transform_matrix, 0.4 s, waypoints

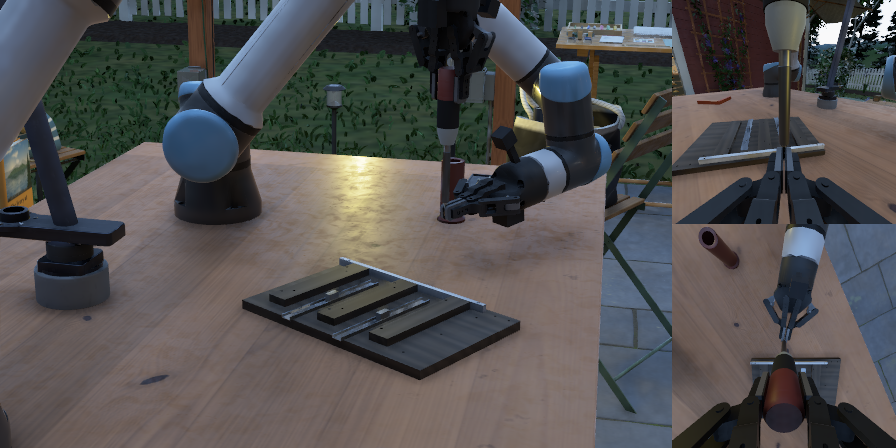R 482 218 1043, 0 -1 -100, 87 -50 1, 31. L 497 234 857, -64 -76 -13, -76 65 0, 2. Camera 687 -1263 1324, -23 92 -31, 97 24 0
right matrix: 0.496 0.869 0.004 0.482 0.869 -0.496 -0.006 0.218 -0.003 0.007 -1.000 1.043; gripper: 0.031
left matrix: -0.081 -0.763 -0.641 0.497 -0.099 0.647 -0.756 0.234 0.992 0.002 -0.128 0.857; gripper: 0.002

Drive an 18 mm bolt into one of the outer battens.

right matrix: 0.495 0.869 0.004 0.482 0.869 -0.495 -0.011 0.218 -0.007 0.009 -1.000 1.035; gripper: 0.010
left matrix: -0.075 -0.763 -0.642 0.497 -0.095 0.647 -0.757 0.234 0.993 0.005 -0.121 0.859; gripper: 0.000
